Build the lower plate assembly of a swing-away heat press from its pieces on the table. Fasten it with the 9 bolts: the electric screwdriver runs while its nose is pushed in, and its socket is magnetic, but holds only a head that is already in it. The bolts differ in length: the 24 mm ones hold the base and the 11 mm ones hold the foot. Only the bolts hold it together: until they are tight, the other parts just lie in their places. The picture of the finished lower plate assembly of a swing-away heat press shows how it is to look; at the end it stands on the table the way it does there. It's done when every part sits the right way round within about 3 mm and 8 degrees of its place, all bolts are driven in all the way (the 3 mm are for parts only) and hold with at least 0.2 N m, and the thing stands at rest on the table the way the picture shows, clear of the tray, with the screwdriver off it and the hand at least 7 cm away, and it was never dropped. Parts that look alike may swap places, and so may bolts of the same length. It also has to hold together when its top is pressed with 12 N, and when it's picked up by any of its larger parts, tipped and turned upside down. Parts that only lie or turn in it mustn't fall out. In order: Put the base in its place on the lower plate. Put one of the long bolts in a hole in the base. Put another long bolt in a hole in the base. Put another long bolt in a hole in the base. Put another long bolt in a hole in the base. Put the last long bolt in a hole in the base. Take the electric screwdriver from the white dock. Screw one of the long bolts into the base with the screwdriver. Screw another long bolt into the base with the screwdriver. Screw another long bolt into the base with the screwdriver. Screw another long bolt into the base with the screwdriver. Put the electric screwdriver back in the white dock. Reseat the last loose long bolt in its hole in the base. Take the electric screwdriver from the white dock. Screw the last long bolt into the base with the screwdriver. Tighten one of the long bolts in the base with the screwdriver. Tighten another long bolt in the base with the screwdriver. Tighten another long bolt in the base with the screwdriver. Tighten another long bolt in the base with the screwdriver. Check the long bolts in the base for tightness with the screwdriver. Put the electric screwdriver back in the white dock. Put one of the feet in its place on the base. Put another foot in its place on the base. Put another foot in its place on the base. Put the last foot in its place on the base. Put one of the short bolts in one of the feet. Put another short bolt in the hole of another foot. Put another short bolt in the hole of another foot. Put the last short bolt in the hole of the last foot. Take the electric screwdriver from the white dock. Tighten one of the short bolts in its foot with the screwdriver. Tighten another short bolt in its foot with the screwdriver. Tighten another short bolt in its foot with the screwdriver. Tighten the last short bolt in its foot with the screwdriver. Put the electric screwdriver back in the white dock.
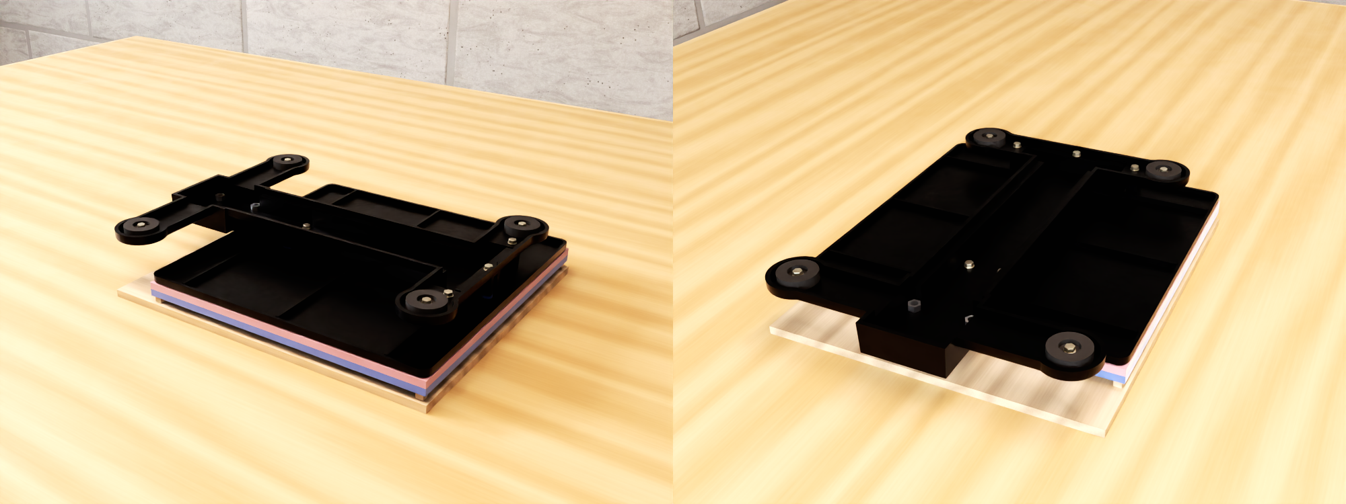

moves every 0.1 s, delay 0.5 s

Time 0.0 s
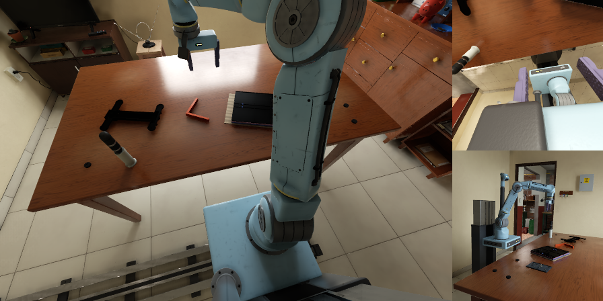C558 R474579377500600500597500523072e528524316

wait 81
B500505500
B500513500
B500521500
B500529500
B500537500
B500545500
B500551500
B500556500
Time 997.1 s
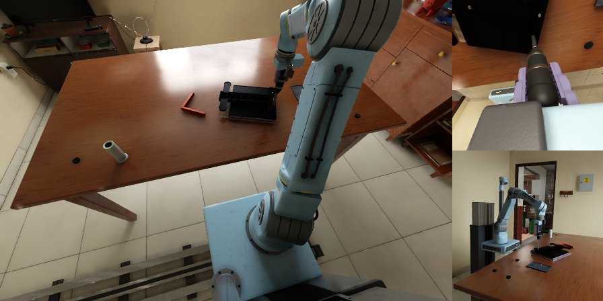C558 R553609404500600501597500523033e547530327

hold
hold
hold
hold
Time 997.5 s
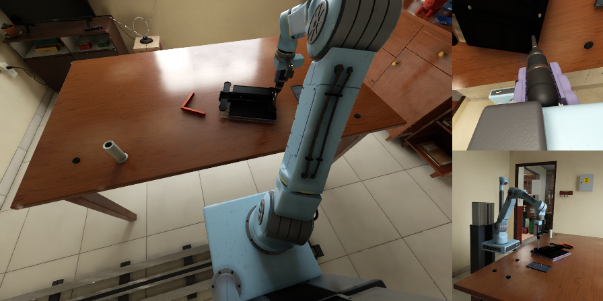C558 R553609404500600501597500523033e547530327

hold
hold
hold
hold
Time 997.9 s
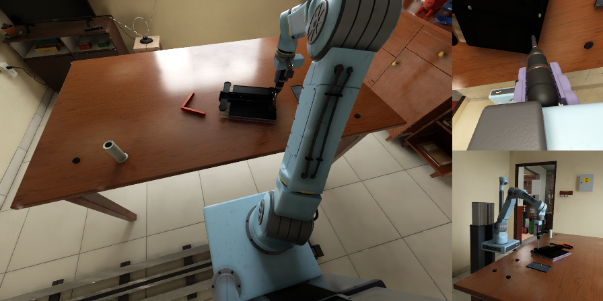C558 R553609404500600501597500523033e547530327

hold
hold
hold
hold
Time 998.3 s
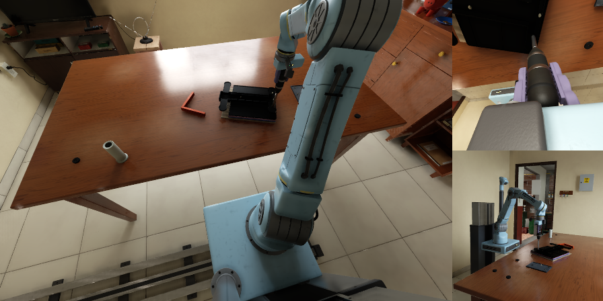C558 R553609404500600501597500523033e547530327

hold
hold
hold
hold
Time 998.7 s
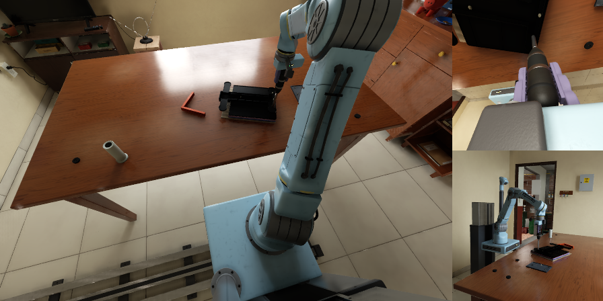C558 R553609404500600501597500523033e547530327

hold
hold
hold
hold
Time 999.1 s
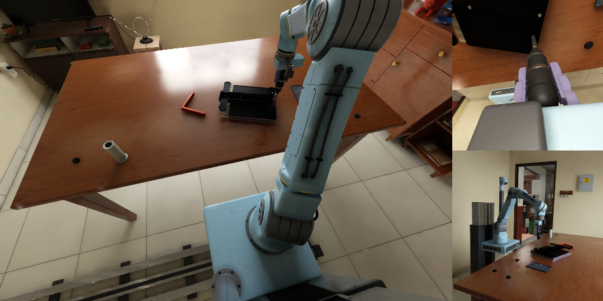C558 R553609404500600501597500523033e547530327

hold
R501502500
R501504500
R500505500
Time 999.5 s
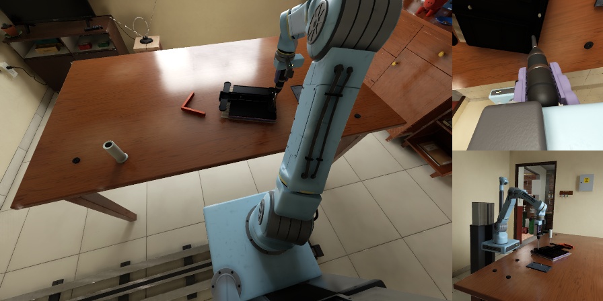C558 R553609404500600501597500523033e547530327

hold
R500501500
R501500501
R501500501
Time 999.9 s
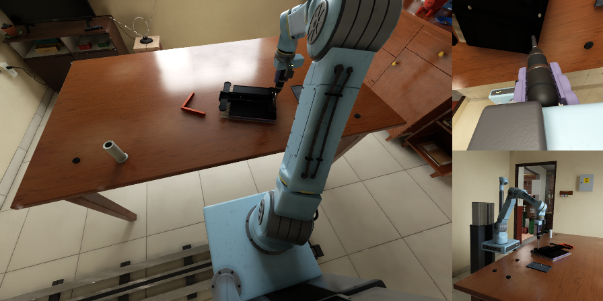C557 R553610404500600501597500523033e548530327

R501500500
hold
hold
hold
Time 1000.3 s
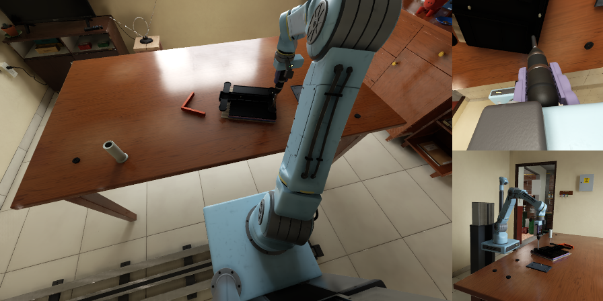C558 R553610404500600501597500523033e547530327

hold
hold
hold
hold
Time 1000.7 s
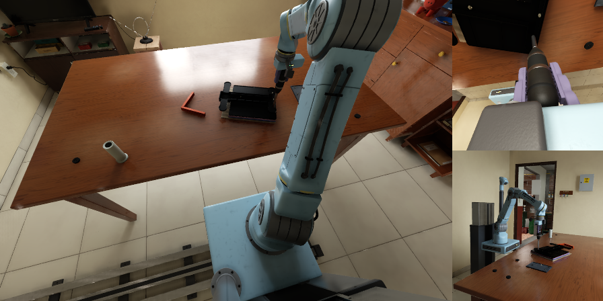C558 R553610404500600501597500523033e548530327

hold
hold
hold
hold
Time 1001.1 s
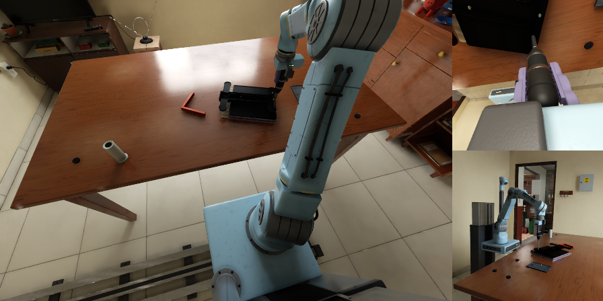C558 R553610404500600501597500523033e548530327

hold
hold
hold
hold
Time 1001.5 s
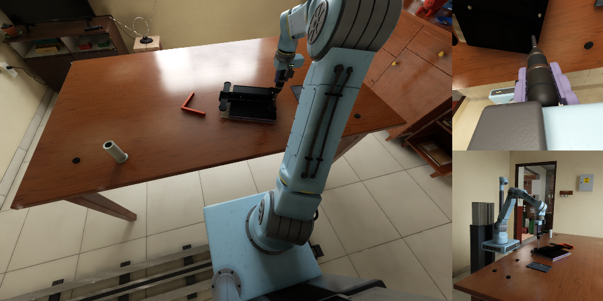C558 R553610404500600501597500523033e548530327

hold
hold
hold
hold
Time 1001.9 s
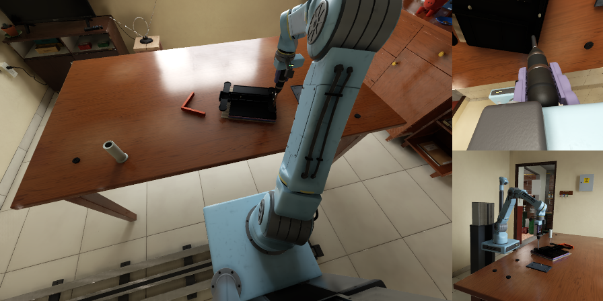C558 R553610404500600501597500523033e548530327

hold
hold
hold
hold
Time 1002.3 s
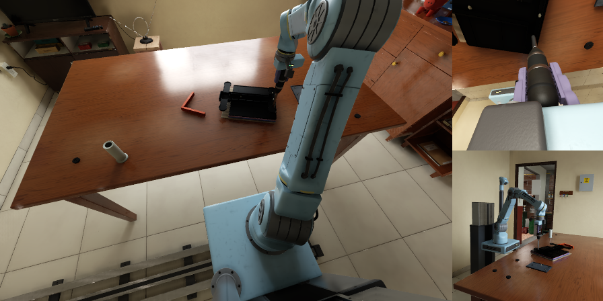C558 R553610404500600501597500523033e548530327

hold
hold
hold
hold
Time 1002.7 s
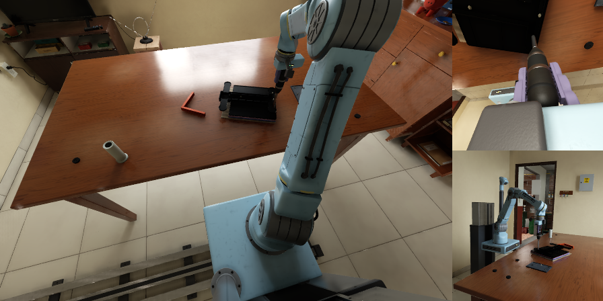C558 R553610404500600501597500523033e548530327

hold
hold
hold
hold
